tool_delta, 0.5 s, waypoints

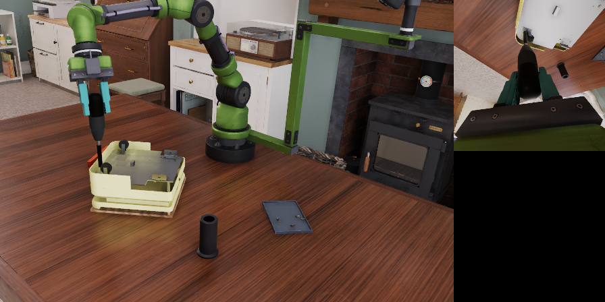R -295 338 991, 18 92 -35, 90 -1 44, 37. Camera 1362, 2 40 92, 100 -5 0

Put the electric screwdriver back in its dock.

R499500497500501500491
